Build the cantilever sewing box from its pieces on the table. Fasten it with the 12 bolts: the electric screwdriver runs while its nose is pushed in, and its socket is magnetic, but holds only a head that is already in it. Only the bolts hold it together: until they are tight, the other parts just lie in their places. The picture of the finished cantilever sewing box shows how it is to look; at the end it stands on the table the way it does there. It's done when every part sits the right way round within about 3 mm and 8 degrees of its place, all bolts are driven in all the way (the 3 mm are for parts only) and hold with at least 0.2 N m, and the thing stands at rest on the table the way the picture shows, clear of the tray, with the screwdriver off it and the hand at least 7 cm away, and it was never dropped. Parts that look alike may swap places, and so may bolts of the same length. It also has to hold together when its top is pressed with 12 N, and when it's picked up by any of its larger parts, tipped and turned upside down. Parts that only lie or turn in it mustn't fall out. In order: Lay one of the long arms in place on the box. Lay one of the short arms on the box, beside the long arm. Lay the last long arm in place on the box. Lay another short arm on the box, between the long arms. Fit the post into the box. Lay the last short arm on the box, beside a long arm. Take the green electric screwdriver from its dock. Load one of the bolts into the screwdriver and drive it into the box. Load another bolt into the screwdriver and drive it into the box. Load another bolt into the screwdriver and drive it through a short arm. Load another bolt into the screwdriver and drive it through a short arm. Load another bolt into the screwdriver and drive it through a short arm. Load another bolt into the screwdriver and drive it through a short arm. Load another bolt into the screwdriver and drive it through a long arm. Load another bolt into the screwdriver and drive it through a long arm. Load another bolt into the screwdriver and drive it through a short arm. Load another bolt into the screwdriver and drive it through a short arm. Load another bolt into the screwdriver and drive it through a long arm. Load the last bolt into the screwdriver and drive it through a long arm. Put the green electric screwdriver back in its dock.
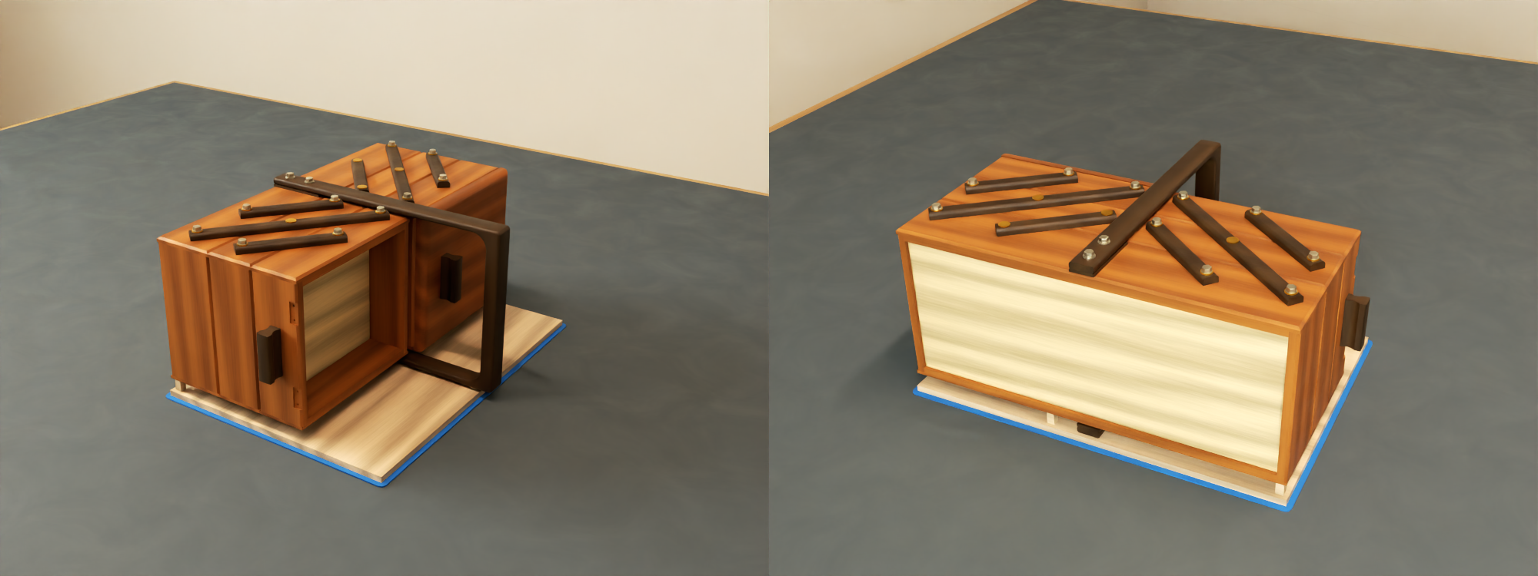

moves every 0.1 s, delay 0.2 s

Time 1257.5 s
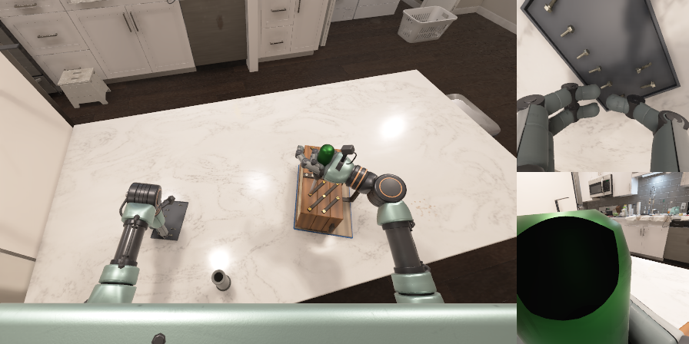C556 R525623350418503557557502582000t500506637i512469560m488469561e578630238 L410694321477597498573516434007t500512630i512489631m488489631e422631242 E500556

R500500498i499542461m501542459
Ri499542461m501542459
Ri499542461m501542459
R500499499i499542461m501542459
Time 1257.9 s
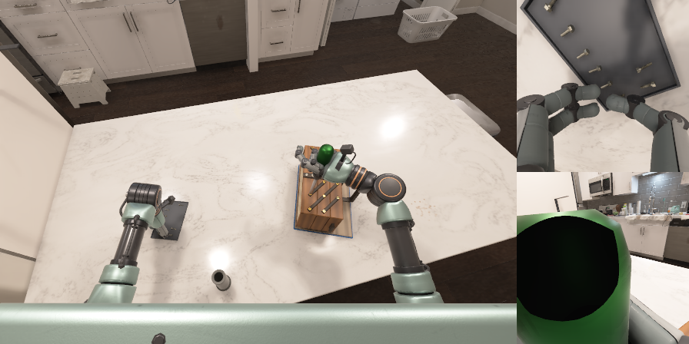C556 R525623350418504557557502582000t500506637i512469560m488469561e578630238 L410694321477597498573516434007t500512630i512489631m488489631e422631242 E500556

Ri499542461m501542459
Ri499542461m501542459
Ri499542461m501542459
Ri499542461m501542459
Ri499542461m501542459
Ri499542461m501542459
Ri499542461m501542459
R500502499i499542461m501542459
R500503499i499542461m501542459
R501503498i499542461m501542459
R501503499i499542461m501542459
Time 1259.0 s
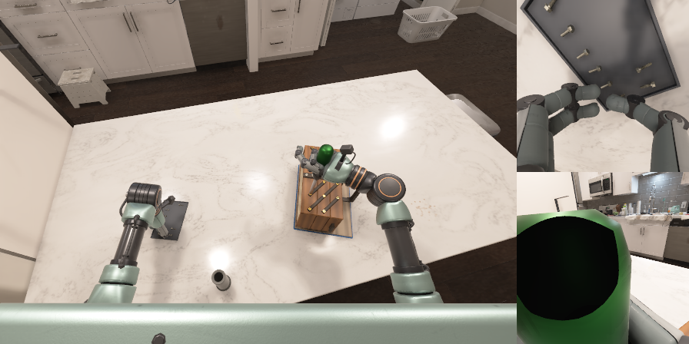C556 R525623350418504557557502582000t500506637i512469560m488469561e577630238 L410694321477597498573516434007t500512630i512489631m488489631e422631242 E500556

R501504499i499542461m501542459
Ri499542461m501542459
Ri499542461m501542459
Ri499542461m501542459
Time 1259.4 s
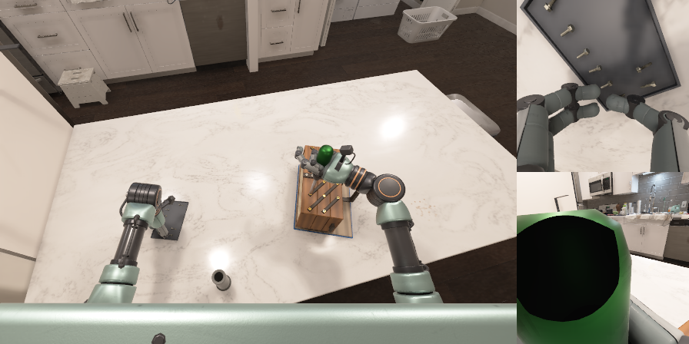C556 R525624351418504556557502582000t500506637i512469560m488469561e577630238 L410694321477597498573516434007t500512630i512489631m488489631e422631242 E500556

Ri499542461m501542459
Ri499542461m501542459
R500503499i499542461m501542459
R500504499i499542461m501542459
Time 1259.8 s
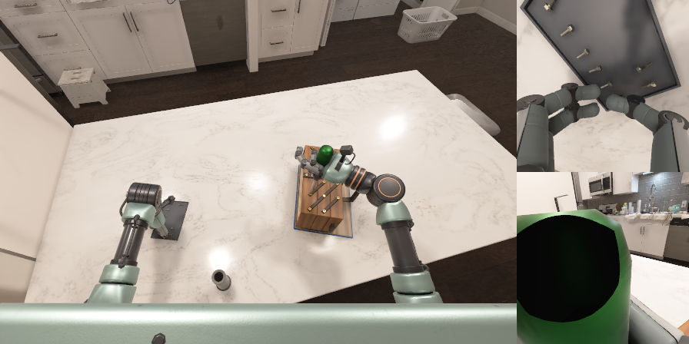C556 R525624351418505556557502582000t500506637i512469560m488469561e578630238 L410694321477597498573516434007t500512630i512489631m488489631e422631242 E500556

R501504498i499542461m501542459
Ri499542461m501542459
R501504499i499542461m501542459
Ri499542461m501542459
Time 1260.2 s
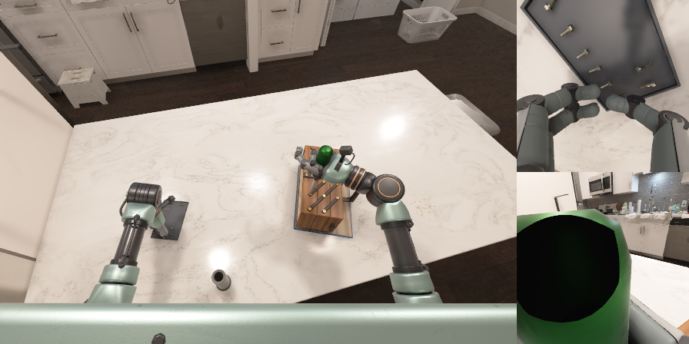C556 R525624351418505556557502582000t500506637i512469560m488469561e577630238 L410694321477597498573516434007t500512630i512489631m488489631e422631242 E500556

R501505499i499542461m501542459
Ri499542461m501542459
Ri499542461m501542459
Ri499542461m501542459
